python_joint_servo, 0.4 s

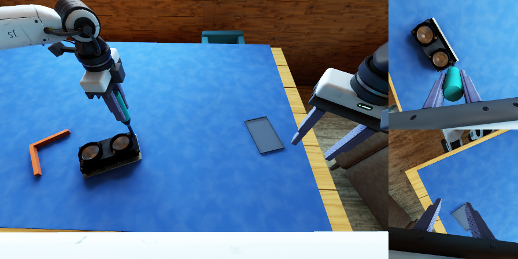R joints 70 64 -60 130 -89 105 -84, 340 -260 246, 0 0 -100, 53 85 0, 60. L joints 94 40 -104 91 -87 79 139, 500 215 171, -1 0 -100, 100 -2 -1, 33. Torso joints 408. Base. Head 0 56. Camera 141 0 604, 56 0 -83, 0 -100 0
right.servo_j([1.218, 1.117, -1.049, 2.271, -1.555, 1.829, -1.471])
right.gripper.move(0.060)
left.servo_j([1.648, 0.703, -1.816, 1.596, -1.516, 1.377, 2.423])
left.gripper.move(0.033)
torso.move(0.408)
base.move(0.000, 0.000, 0.000)
head.move(-0.002, 0.977)

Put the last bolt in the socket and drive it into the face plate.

right.servo_j([1.218, 1.118, -1.049, 2.272, -1.555, 1.828, -1.471])
left.servo_j([1.647, 0.701, -1.814, 1.588, -1.516, 1.377, 2.417])
left.gripper.move(0.000)
